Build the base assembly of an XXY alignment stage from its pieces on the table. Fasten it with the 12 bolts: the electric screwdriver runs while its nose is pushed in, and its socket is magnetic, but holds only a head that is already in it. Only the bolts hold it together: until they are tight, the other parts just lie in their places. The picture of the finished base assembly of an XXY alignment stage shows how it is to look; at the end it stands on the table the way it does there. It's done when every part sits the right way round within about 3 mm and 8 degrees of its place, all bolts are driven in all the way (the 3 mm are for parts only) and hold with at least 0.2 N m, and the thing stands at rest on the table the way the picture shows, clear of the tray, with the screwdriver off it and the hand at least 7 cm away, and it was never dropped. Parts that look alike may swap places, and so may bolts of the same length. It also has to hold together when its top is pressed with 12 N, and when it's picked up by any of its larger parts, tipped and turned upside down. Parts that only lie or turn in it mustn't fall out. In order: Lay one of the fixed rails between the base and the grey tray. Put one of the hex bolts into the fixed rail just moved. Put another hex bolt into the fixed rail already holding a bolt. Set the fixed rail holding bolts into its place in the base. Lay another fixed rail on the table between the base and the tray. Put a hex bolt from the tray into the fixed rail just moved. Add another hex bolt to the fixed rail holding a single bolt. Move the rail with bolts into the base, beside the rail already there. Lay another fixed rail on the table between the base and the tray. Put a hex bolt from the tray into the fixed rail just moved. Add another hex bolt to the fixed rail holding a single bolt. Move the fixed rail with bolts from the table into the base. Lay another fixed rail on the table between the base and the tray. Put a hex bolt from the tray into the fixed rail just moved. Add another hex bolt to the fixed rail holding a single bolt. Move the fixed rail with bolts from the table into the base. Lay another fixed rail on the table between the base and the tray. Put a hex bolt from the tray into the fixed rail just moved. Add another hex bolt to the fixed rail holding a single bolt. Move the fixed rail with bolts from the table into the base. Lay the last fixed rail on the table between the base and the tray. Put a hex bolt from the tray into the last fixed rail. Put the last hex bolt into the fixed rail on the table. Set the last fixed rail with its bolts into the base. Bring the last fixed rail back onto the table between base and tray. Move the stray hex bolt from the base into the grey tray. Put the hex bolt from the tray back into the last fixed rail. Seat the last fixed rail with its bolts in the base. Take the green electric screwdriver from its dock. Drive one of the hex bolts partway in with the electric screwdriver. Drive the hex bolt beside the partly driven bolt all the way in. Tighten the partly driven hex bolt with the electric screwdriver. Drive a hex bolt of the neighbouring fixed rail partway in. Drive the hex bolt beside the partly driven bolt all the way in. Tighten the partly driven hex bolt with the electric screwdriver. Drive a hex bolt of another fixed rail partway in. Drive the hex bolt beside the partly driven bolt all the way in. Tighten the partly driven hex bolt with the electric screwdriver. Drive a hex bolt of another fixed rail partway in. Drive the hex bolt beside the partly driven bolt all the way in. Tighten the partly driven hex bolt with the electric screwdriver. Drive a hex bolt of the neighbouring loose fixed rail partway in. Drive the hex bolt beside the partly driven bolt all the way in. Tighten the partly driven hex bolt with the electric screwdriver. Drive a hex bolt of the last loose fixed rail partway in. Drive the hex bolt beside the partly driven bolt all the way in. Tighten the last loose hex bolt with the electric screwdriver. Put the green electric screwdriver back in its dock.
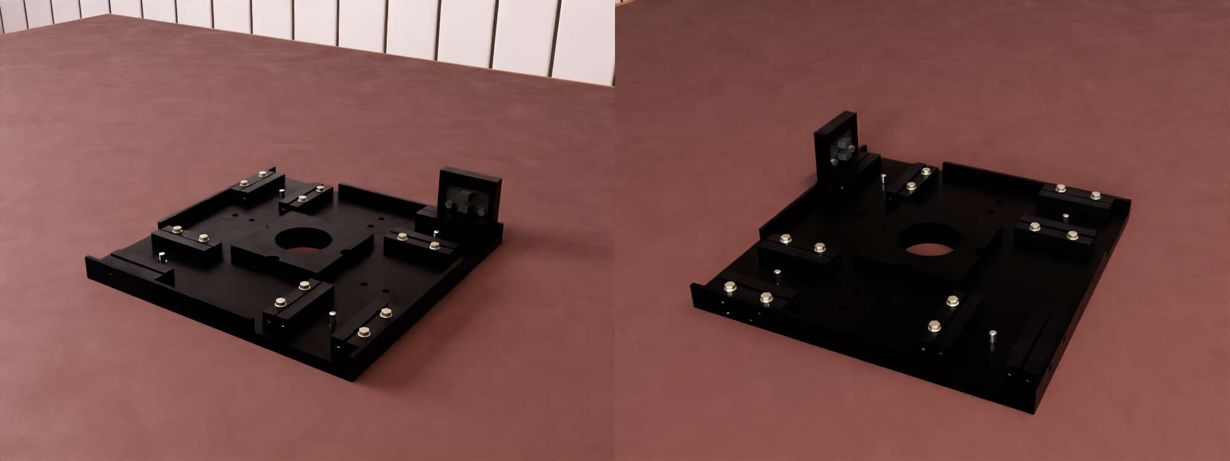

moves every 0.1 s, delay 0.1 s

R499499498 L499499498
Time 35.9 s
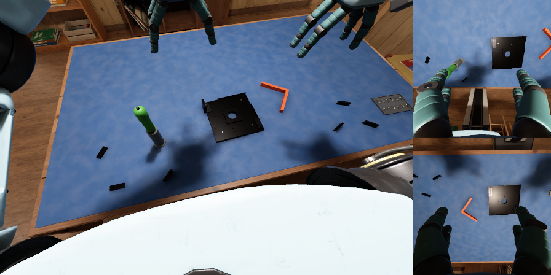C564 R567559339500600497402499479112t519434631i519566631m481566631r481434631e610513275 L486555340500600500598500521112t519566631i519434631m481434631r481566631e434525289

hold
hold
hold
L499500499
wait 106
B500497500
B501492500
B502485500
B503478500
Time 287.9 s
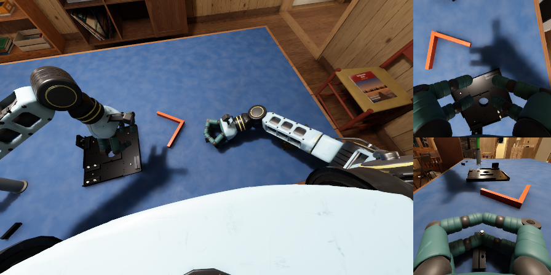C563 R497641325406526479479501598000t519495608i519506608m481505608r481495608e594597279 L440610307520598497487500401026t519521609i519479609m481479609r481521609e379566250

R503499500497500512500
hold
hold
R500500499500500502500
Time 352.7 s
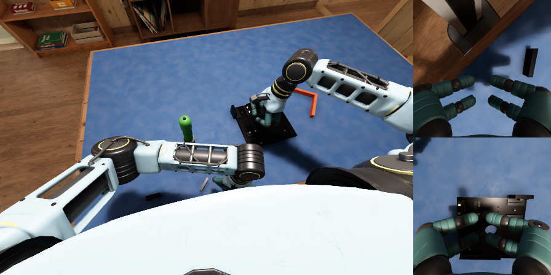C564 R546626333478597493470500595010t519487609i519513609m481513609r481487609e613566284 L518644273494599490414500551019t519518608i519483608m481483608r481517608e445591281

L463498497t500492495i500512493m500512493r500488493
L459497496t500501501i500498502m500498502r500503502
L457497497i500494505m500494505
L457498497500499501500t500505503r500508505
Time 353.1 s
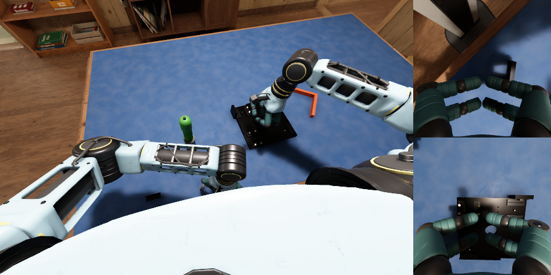C564 R546626333478597493470500595010t519487609i519513609m481513609r481487609e614566284 L508643272495599490414501551007t519513607i519490605m481490605r481510605e436591281

L461500497t500502502
L467503497
L478506497
L487509498
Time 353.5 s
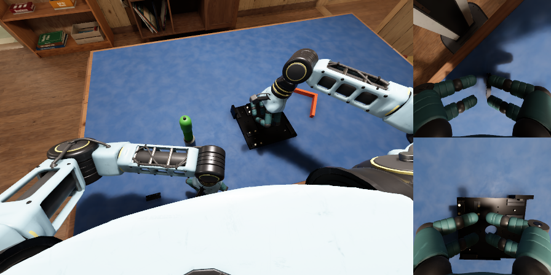C564 R546626333478597493470500595010t519487609i519513609m481513609r481487609e614566284 L496644272495599490413500550016t519516609i519484609m481484609r481516609e423590279

L493512499
L497514499
L498514499
L500513498
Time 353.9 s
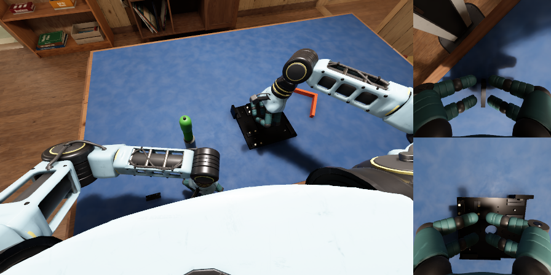C564 R546626333478597493470500595010t519487609i519513609m481513609r481487609e614566284 L494648272494599490413500550016t519516609i519484609m481484609r481516609e422591278

L501509497
L503506497
L504503496
L505502496
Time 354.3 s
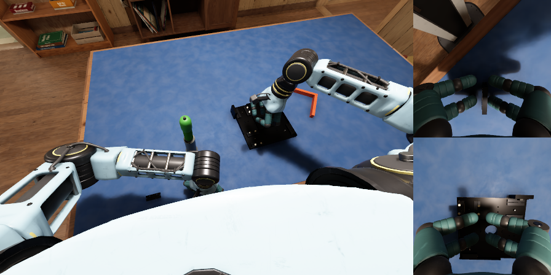C564 R546626333478597493470500595010t519487609i519513609m481513609r481487609e614566284 L495650271494599490413500550016t519516609i519484609m481484609r481516609e422592277

L504501496
L504500496
hold
Lt500505500i500495500m500495500r500504500
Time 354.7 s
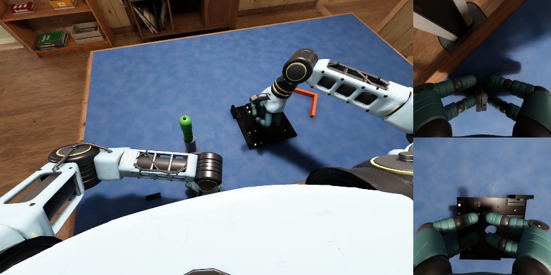C564 R546626333478597493470500595010t519487609i519513609m481513609r481487609e614566284 L497651270494599490413500550016t519516609i519484609m481484609r481516609e424592277

Lt500507500i500493500m500493500r500507500
hold
Li500496500
L500500499
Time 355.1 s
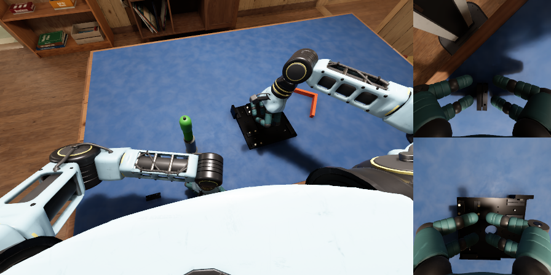C564 R546626333478597493470500595010t519487609i519513609m481513609r481487609e614566284 L497651270494599490413500550030t519523609i519477609m481477609r481523609e424592277

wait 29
L500499499
L500498499
L500496499
L498491500
L496486500
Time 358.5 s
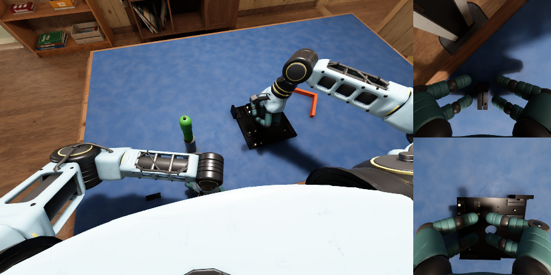C564 R546626333478597493470500595010t519487609i519513609m481513609r481487609e614566284 L497650270494599490413500550030t519523609i519477609m481477609r481523609e424592277

L492479502
L486475504
L478475506
L468479508
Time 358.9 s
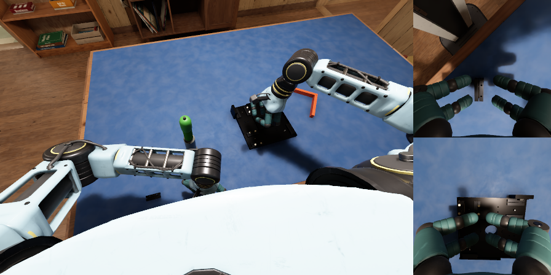C564 R546626333478597493470500595010t519487609i519513609m481513609r481487609e614566284 L494643271494599490413500550030t519523609i519477609m481477609r481523609e420590278

L459485511e460481495
L451492513
L448496515
L447499516
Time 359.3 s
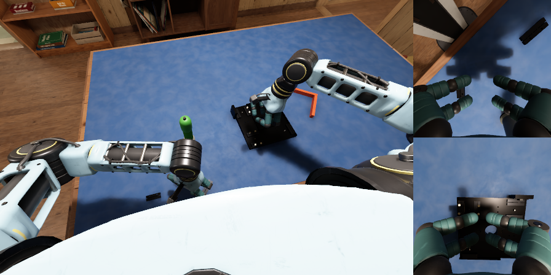C564 R546626333477597493470500595010t519487609i519513609m481513609r481487609e614566284 L480639275495599490413500550030t519523609i519477609m481477609r481523609e407584276

L447500518
L448500520
L450499524
L453498530
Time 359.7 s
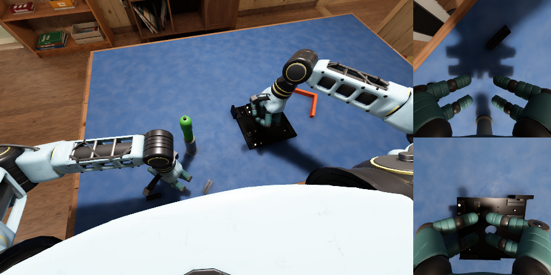C564 R546626333478597493470500595010t519487609i519513609m481513609r481487609e614566284 L464640282494599490413500550030t519523609i519477609m481477609r481523609e394578268

L458495536
L462492540
L466490542
L467489544
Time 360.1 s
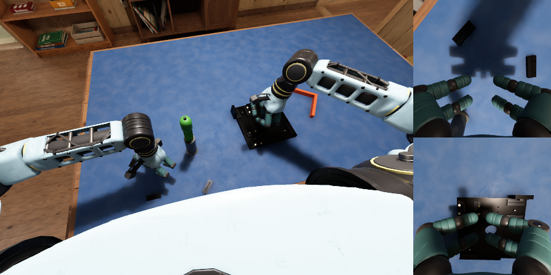C564 R546626333478597493470500595010t519487609i519513609m481513609r481487609e614566284 L452638294494599490413500550030t519523609i519477609m481477609r481523609e388573265

L468489545
L469489546
L469489546
L470489546
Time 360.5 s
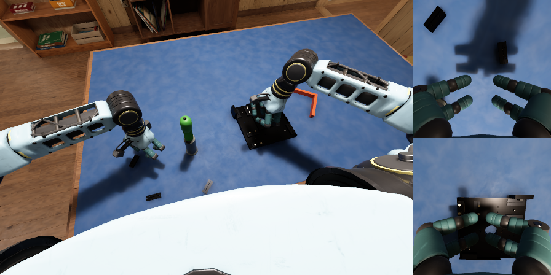C564 R546626333478597493470500595010t519487609i519513609m481513609r481487609e614566284 L443635308494599489413500550030t519523609i519477609m481477609r481523609e387569266

L470489547
L471489547
L471488546
L470488545e510490516
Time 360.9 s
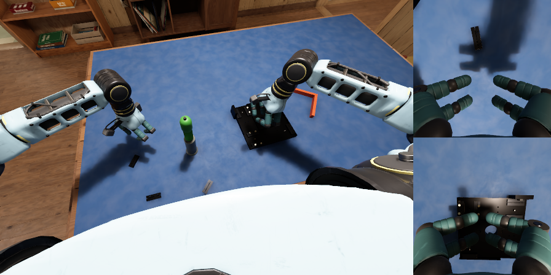C564 R546626333478597493470500595010t519487609i519513609m481513609r481487609e614566284 L433631323494599489413500550030t519523609i519477609m481477609r481523609e389567269

L471488542
L473489537t500499500i500501500m500501500
L482492524t500497498i500504498m500504498r500496498
L492496509t500495497i500508496m500507496r500493496
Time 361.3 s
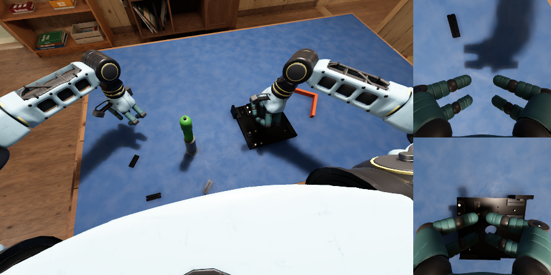C564 R546626333478597493470500595010t519487609i519513609m481513609r481487609e614566284 L426628334494599489413501550029t519523609i519477609m481478609r481523609e392565273

L507500488t500493497i500510495m500510495r500490495
L519504470t500501501i500499501m500499501r500501501
L529507455m500496503r500504503
L534508446
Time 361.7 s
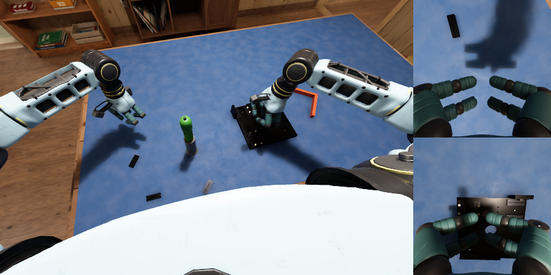C564 R546626333478597493470500595010t519487609i519513609m481513609r481487609e614565283 L429629329494599491413499550022t519520608i519482608m481482608r481519607e390565271

L536508442
L536508440e491506486
L535508439
L534508440
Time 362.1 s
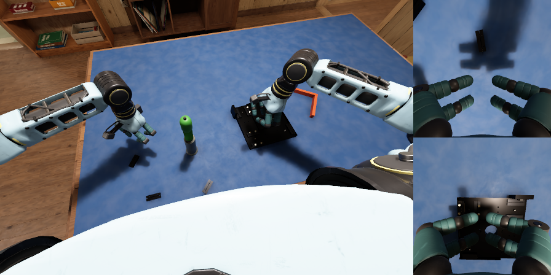C564 R546626333478597493470500595010t519487609i519513609m481513609r481487609e614566284 L440631312493599491413499550026t519521609i519480609m481479609r481521609e387567266

L535508439
L538508440
L542508443
L547508450
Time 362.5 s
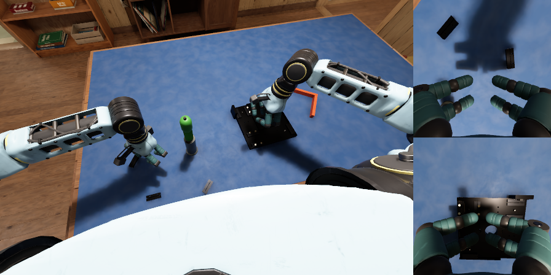C564 R546626333478597493470500595010t519487609i519513609m481513609r481487609e614566284 L451634294493599491413499550026t519521609i519480609m481479609r481521609e387571265

L552508460
L557508469e537521528
L562508478
L566508483
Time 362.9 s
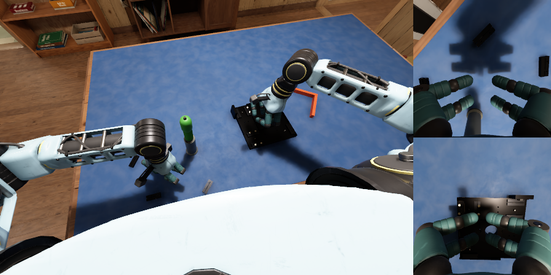C564 R546626333478597493470500595010t519487609i519513609m481513609r481487609e614566284 L468636283493599490413499550026t519521609i519480609m481479609r481521609e398578272

L567507486
L567506487
L563505489
L556505490
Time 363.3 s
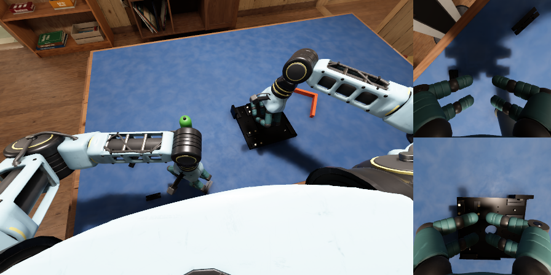C564 R546626333478597493470500595010t519487609i519513609m481513609r481487609e614566284 L489639279493599490413499550026t519521609i519480609m481479609r481521609e416584281

L543504492
L530502495
L518501497
hold
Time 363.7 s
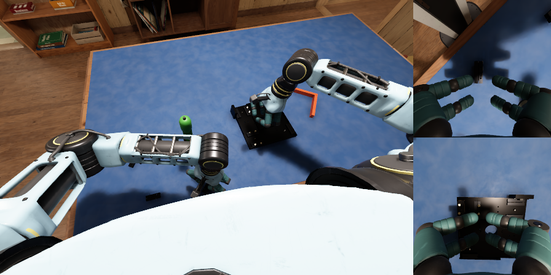C564 R546626333478597493470500595010t519487609i519513609m481513609r481487609e613566284 L500640278493599490413499550026t519521609i519480609m481479609r481521609e427586283

hold
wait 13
L499500499
L498502496
L496504493
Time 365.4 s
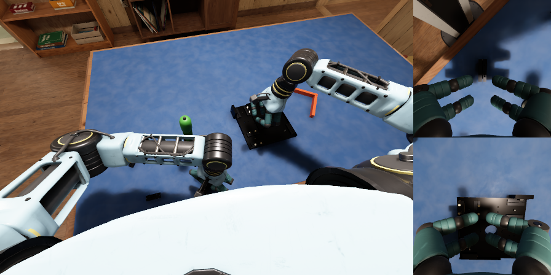C564 R546626333478597493470500595010t519487609i519513609m481513609r481487609e614566284 L501640278494599490413500550026t519521609i519480609m481479609r481521609e428587283

L493509487500501500500
L491513483
L489516481
L490518483500501500500
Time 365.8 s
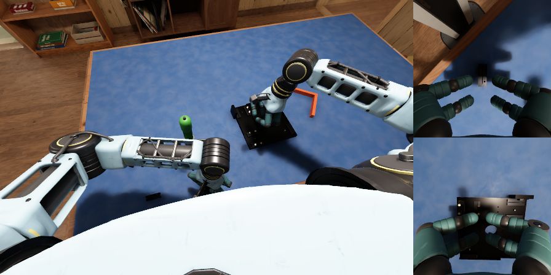C564 R546626333478597493470500595010t519487609i519513609m481513609r481487609e614566284 L499643274494599490414500551026t519521609i519480609m481479609r481521609e426588281

L492517487
L495516492
L497514496
L498512498
